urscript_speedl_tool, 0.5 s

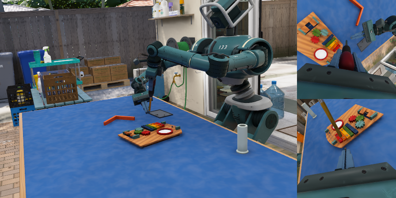R -38 448 1596, 24 61 -75, -97 16 -18, 2. L -3 285 1476, -13 90 41, 31 -36 88, 34. Base. Camera 520, -2 23 97, 100 7 0

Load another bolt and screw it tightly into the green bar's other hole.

speedl(in_tool([0.026, 0.012, 0.042, 0.02, 0.10, -0.28]), a=5) # right
rq_move(255) # right
speedl(in_tool([0.004, 0.007, 0.014, 0.00, 0.00, 0.01]), a=5) # left
rq_move(254) # left
set_base([0.000, 0.000, 0.000])
